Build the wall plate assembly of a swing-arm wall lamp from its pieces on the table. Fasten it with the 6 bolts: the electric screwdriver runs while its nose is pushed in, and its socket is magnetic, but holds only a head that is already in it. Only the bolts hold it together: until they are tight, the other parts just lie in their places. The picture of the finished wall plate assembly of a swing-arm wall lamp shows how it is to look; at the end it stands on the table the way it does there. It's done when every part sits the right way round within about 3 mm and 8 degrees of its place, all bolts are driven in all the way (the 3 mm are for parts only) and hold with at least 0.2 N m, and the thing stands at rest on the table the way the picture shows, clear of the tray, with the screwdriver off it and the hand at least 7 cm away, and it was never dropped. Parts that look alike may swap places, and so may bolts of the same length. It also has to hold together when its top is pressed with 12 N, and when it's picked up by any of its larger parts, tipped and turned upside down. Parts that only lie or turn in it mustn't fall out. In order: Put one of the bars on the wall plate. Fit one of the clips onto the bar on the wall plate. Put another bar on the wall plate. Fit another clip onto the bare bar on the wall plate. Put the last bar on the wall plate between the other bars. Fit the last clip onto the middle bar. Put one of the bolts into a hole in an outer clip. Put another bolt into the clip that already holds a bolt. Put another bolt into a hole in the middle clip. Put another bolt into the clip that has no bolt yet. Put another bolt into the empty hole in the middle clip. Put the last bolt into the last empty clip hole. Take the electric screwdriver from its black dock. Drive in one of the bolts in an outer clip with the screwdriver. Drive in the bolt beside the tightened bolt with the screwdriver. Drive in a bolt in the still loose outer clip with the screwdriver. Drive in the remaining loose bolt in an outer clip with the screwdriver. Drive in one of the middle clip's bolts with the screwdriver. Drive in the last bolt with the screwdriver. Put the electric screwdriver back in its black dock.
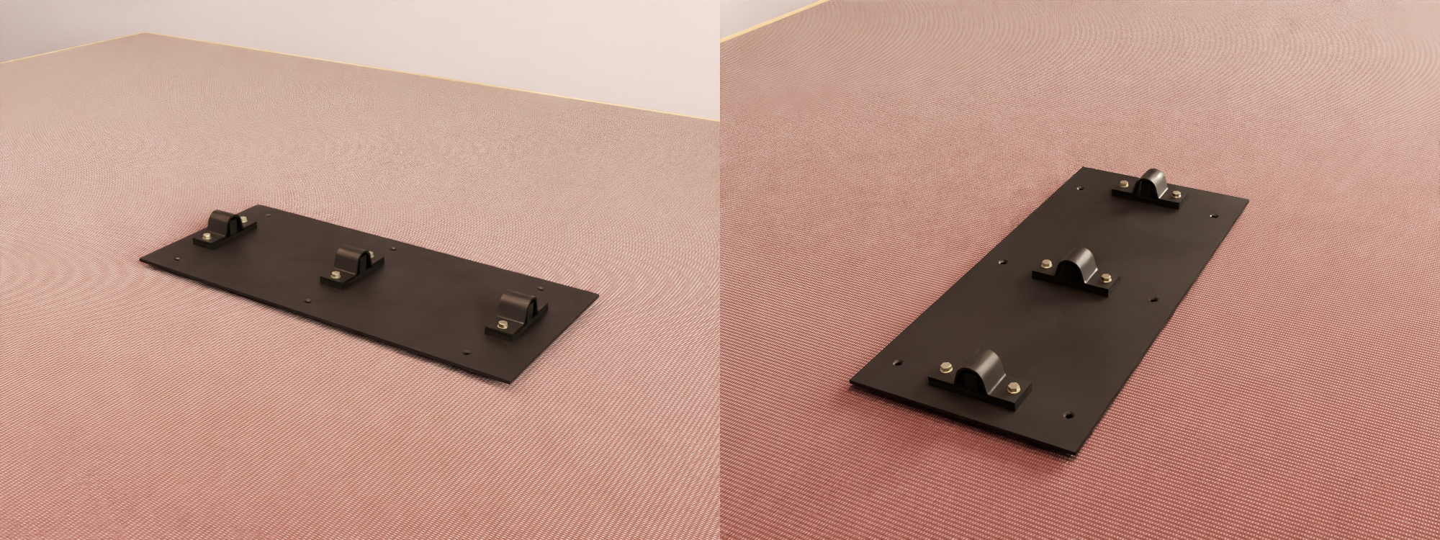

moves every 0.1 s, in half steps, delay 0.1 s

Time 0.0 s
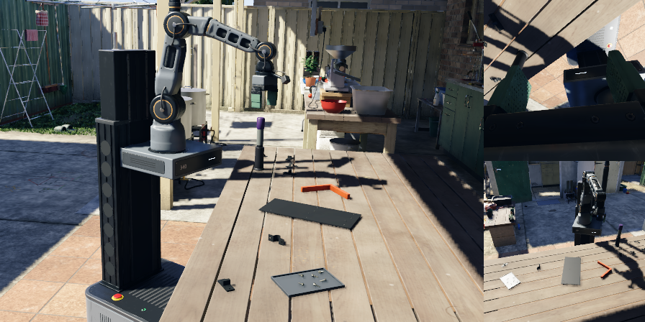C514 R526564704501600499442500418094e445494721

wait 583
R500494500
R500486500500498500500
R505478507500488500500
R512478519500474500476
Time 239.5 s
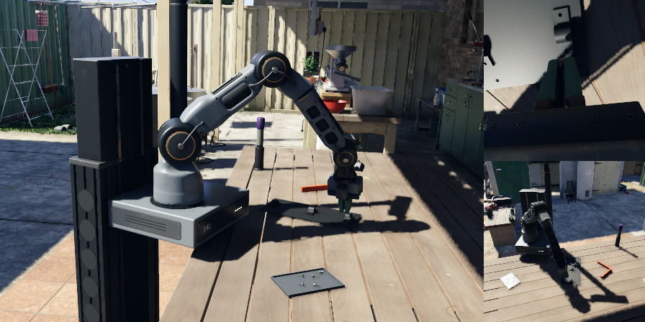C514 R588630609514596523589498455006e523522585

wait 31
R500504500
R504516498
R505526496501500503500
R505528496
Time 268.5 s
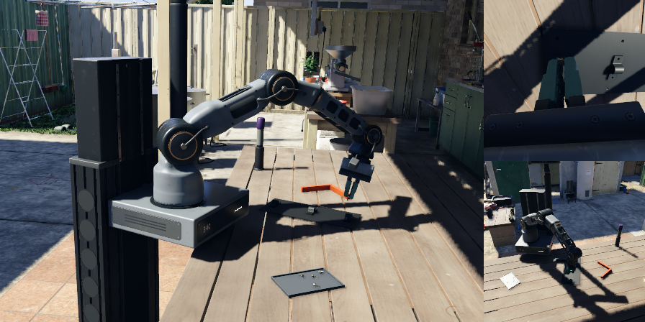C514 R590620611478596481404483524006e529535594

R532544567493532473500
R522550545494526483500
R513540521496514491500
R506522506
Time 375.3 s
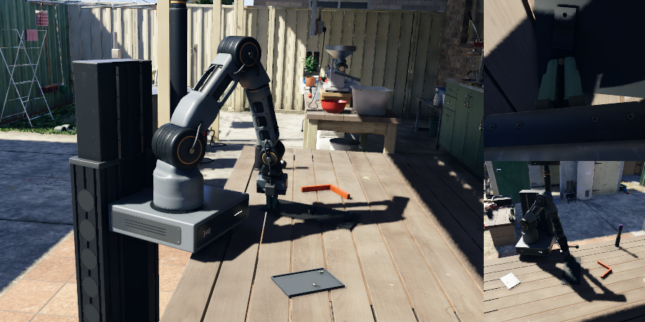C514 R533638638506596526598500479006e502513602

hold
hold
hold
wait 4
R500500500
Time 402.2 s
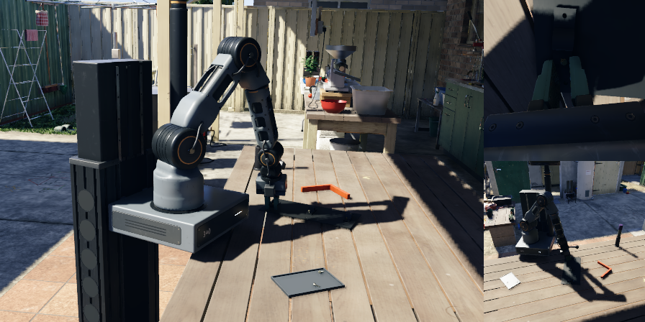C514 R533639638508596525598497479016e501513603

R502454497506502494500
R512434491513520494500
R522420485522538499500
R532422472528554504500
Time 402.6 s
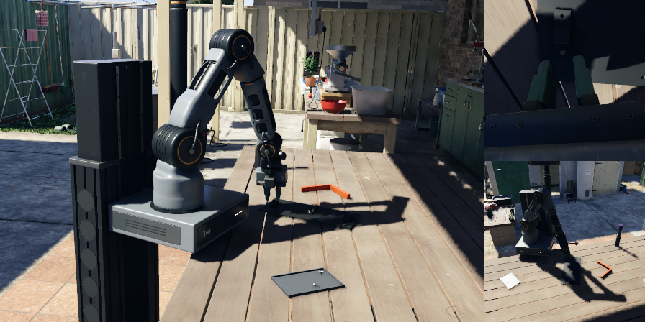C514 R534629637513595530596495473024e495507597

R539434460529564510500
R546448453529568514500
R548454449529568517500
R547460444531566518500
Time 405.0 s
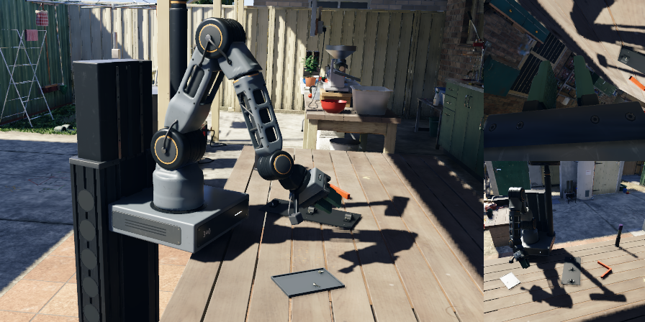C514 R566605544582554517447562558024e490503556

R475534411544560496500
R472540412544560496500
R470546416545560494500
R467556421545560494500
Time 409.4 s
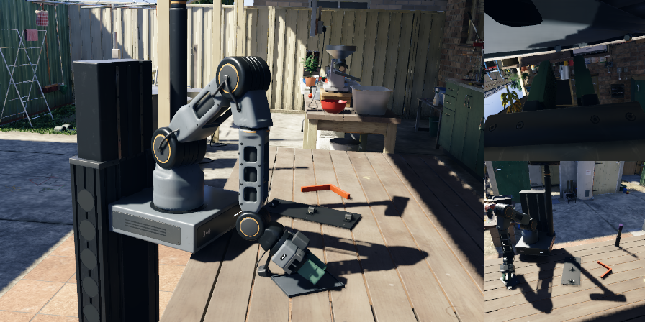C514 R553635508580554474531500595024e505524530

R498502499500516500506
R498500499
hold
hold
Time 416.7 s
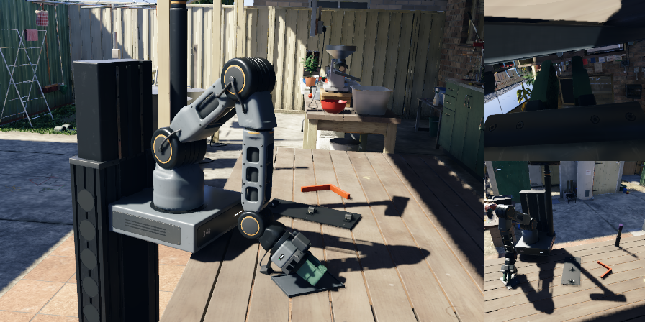C514 R553636508578554468538500592020e507525530

R498510499500488500500
R500506500
hold
R500506500500500500489
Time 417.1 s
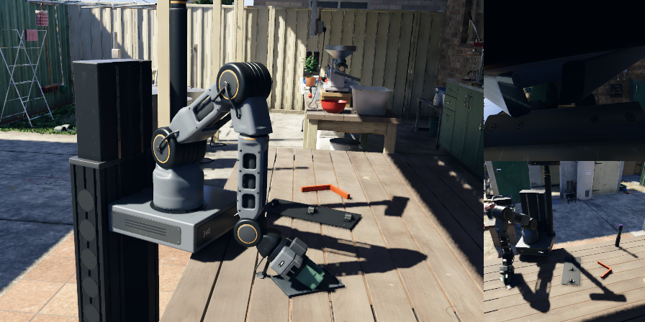C514 R552638507581554476528500596020e505527526

hold
hold
hold
hold
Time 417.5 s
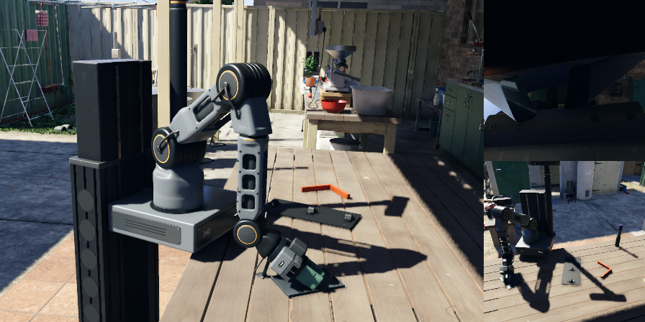C514 R552638507582553476528500596019e505527526

R500506500501502503500
R500506500501502503507
hold
hold
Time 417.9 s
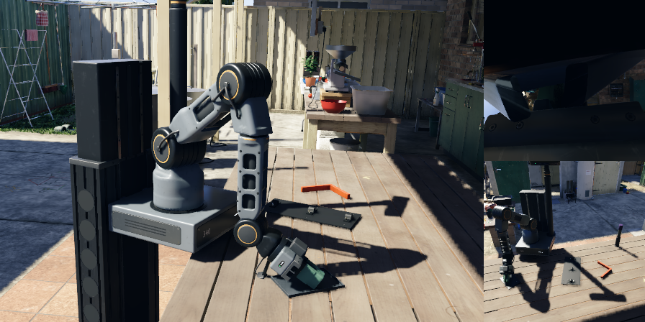C514 R552638507581553476528500596008e505527526

hold
hold
hold
hold
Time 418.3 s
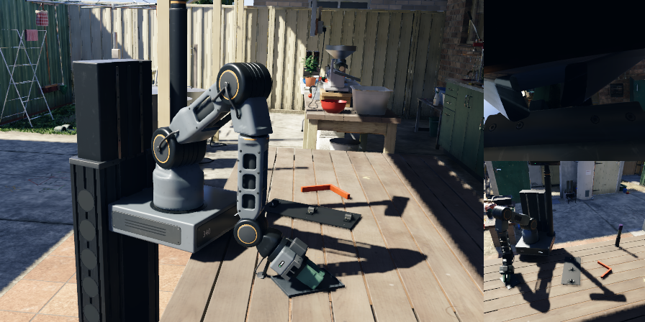C514 R552638507581553476528500596015e505527526

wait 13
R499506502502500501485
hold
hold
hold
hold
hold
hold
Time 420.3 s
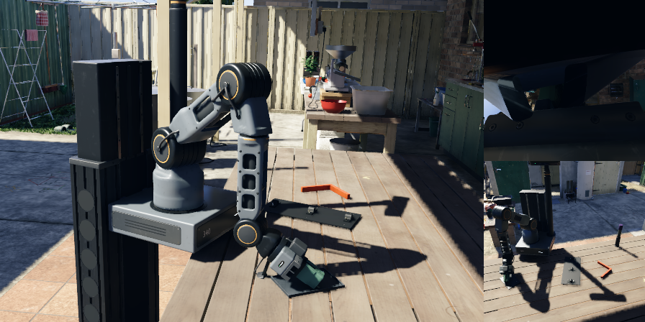C514 R552638507581553476528500596006e505527526

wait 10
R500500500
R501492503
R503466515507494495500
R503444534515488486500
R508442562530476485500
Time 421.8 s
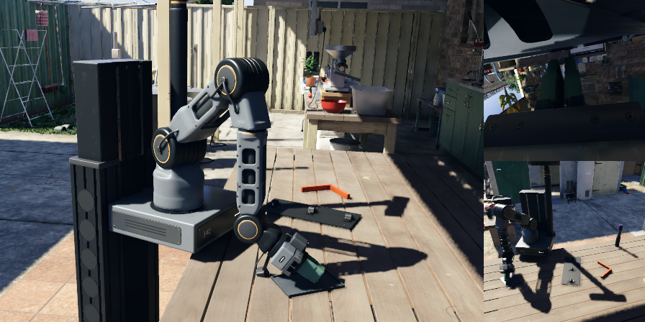C514 R552633509583552480526496597006e504525528

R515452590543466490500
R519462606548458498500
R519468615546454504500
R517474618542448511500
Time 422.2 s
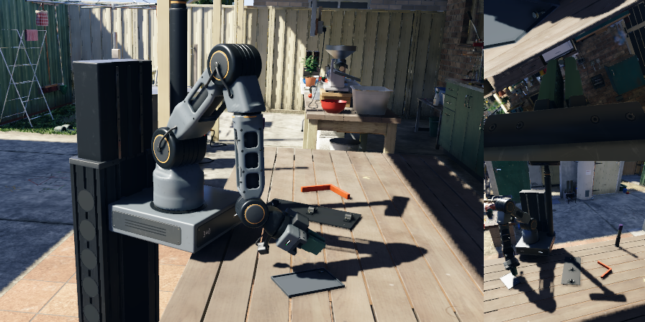C514 R555624528586549516502467594007e499517533

R514480619535446516500
R513484616526442522500
R514486615520440525500
R511488613510438527500
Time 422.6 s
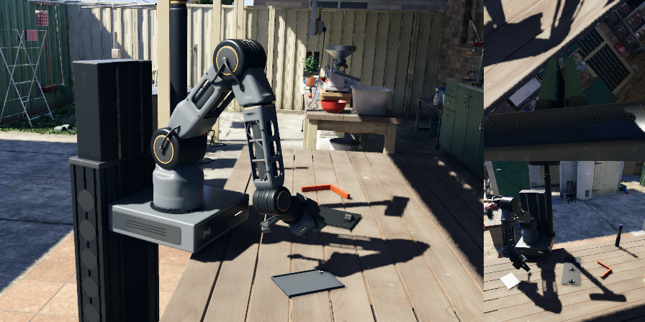C514 R558619553565551557474445579006e502515540

R508492613502438529500
R509494612493438528500
R513496609486438529500
R512498607478440526500
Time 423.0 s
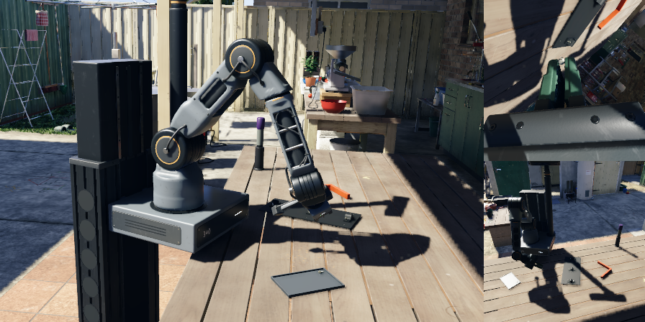C514 R560618576523561576454438564006e508514552

R512502602471442522500
R512502602465446517500
R512502599461450512500
R510504598455456506500
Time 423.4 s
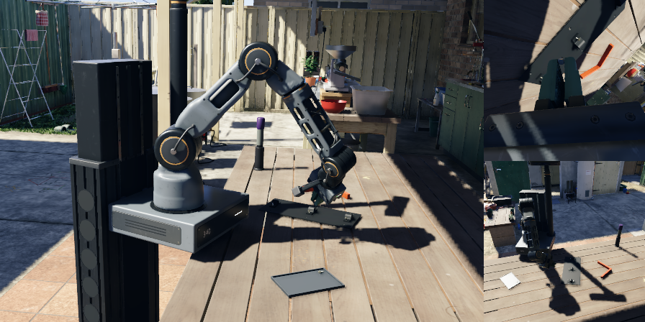C514 R563618598484577561439444555006e515516567

R512508595452460502500
R515510594450464494500
R514514596449468489500
R514520596447472480500
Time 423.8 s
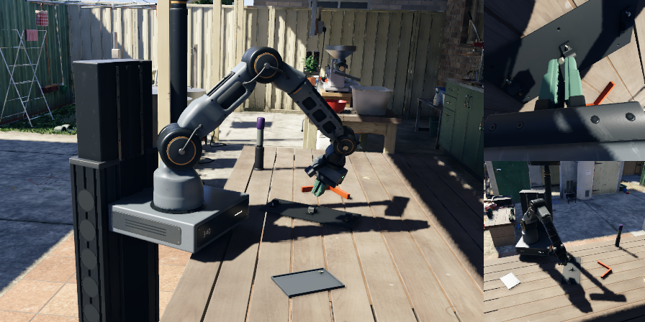C514 R566619618472593524423463552006e517519585

R514528591445476475500
R512540574451482476500
R509548552463488481500
R504542525477494489500
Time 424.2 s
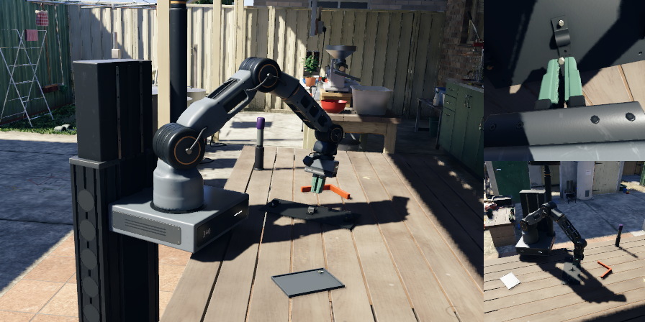C514 R568626636486598484412495546006e517527605

R500524507
R498510499
hold
hold
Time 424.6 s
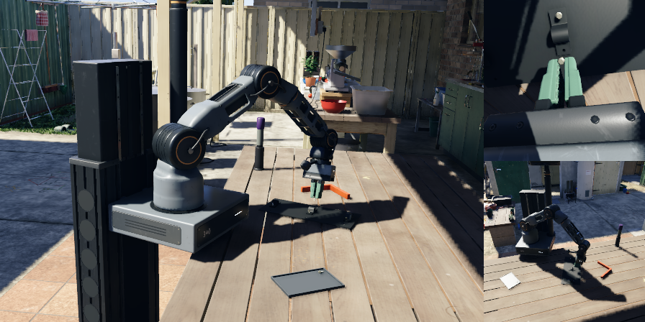C514 R569631639490597478411501545006e518533610

hold
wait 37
R502510501
R502524501
R502528501499500502500
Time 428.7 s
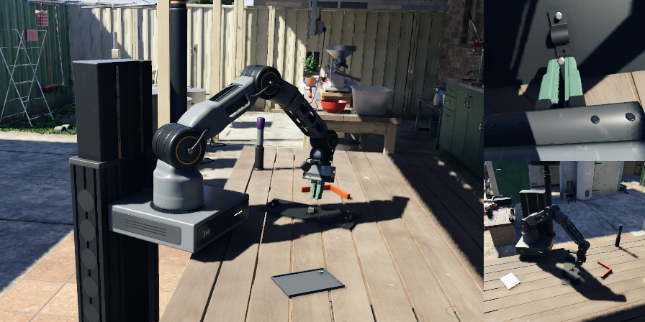C514 R569632639490597478411501545006e518533610

R500522500
R500516500
R500512500
hold
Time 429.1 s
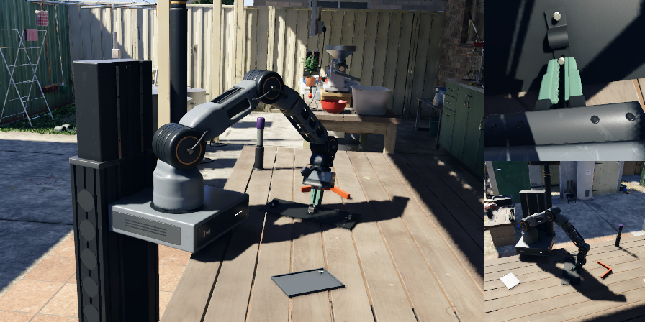C514 R569637639489597477411500545006e519537611

R499502497502500501500
hold
R500500500
hold
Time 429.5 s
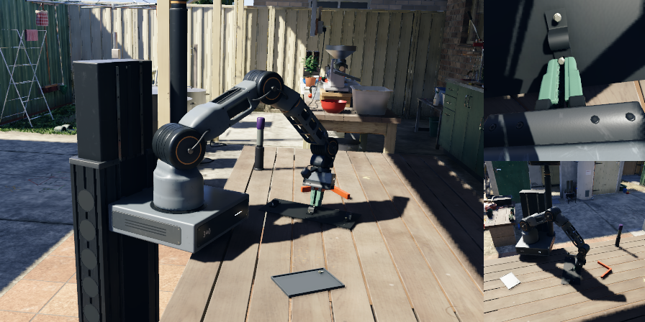C514 R569637638489597478411500545006e520537611

hold
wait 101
R500500500501500503500
R498500499500500504500
hold
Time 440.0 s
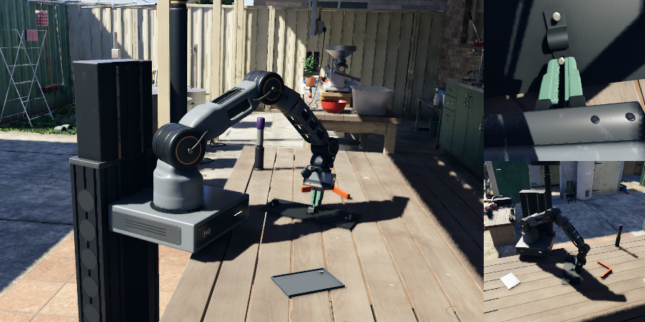C514 R569637639487597478411498545006e520537611

R500498500
hold
hold
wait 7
R500506500
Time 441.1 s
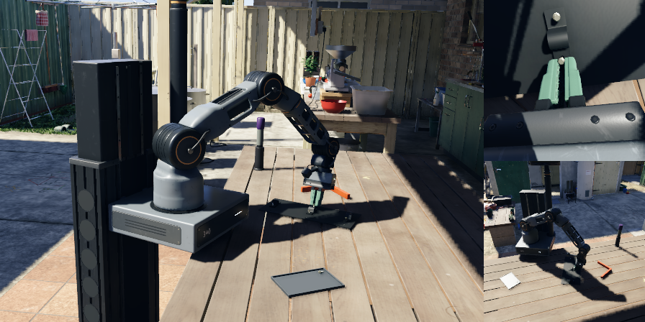C514 R569637639487597478411498545006e520538611

R500512500
R500510500
hold
hold
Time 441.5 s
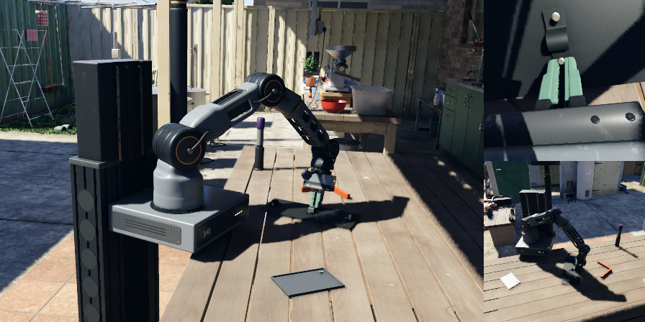C514 R569639639487597478411498545006e521539612

hold
hold
hold
hold
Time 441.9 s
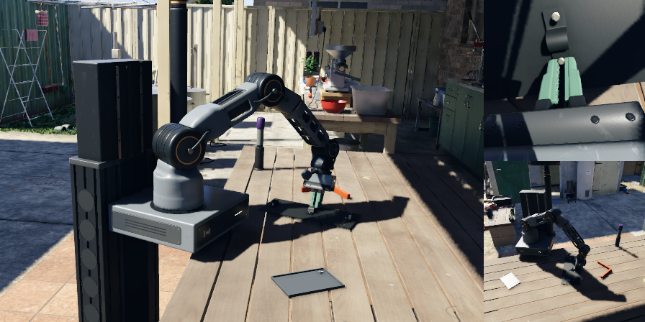C514 R569639639487597478411498545006e521539612

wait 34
R500500500500500500514
R500500500500500500510
hold
hold
hold
hold
R500496500
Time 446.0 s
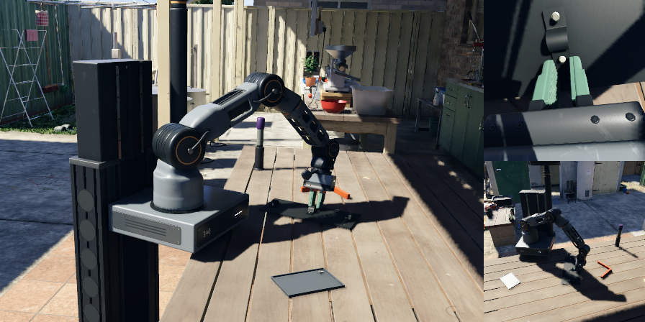C514 R569639639487597478411498545016e521539612

R500488500
R499474497500500500508
R500456493503500499500
R498446476510500494500
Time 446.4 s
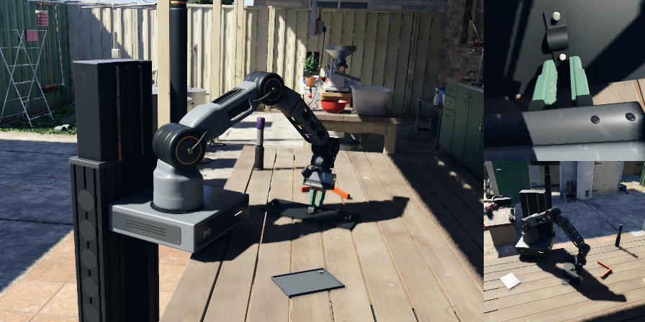C514 R569636638487597478411498545016e520537611

R495448449520502489500
R493456424526502487500
R493462408527500486500
R492472403528500484500
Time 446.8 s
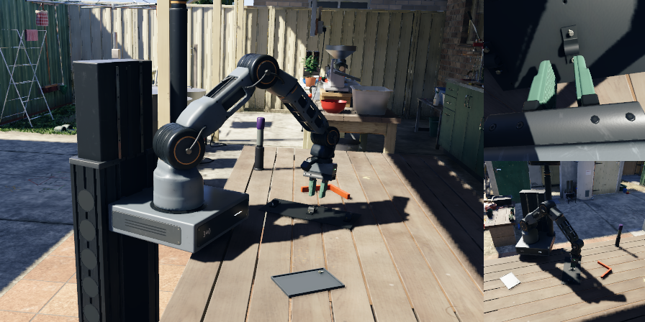C514 R568626629493599490411498545024e515523601

R488480401530500485500
R490486402527500486500
R493488401527500486500
R492490398527500486500
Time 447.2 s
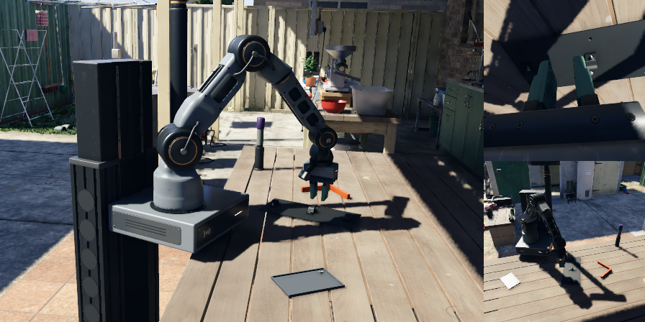C514 R566621608504599511411499545024e507511585

R490494397527500486500
R487498400525500485500
R485498399525500485500
R483500398527500486500
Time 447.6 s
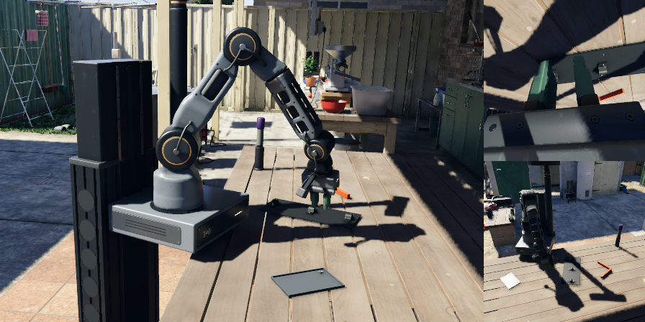C514 R564620586515594530411500545024e503507572

R486500397527500486500
R487504400524500486500
R488508401525500485500
R488514401527500486500
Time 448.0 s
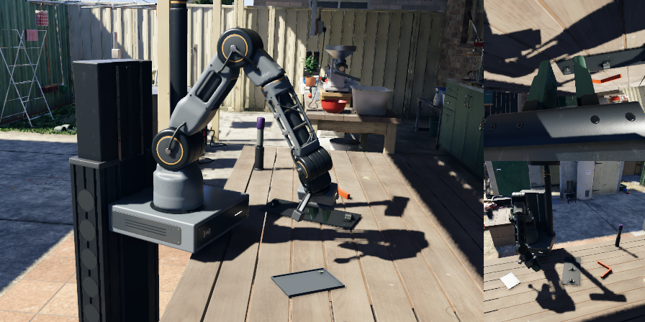C514 R561620564524585547411500546024e503509557

R489516399527500486500
R489520399528500484500
R490526402528500484500
R491538412528500484500
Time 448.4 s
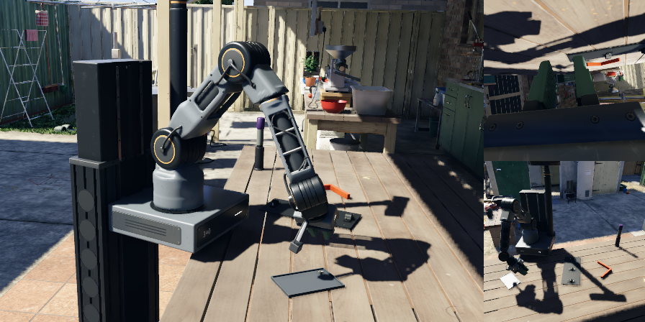C514 R558623542532571563411500546024e505517539

R494550431526502487500
R498548455519502490500
R502534480
R502516497
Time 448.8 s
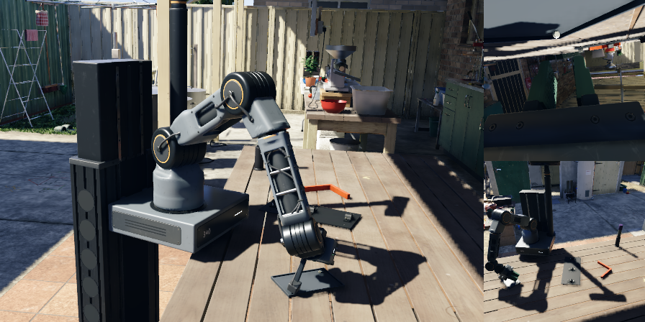C514 R557632527538554575411500546024e508533523

hold
R499502502
hold
hold
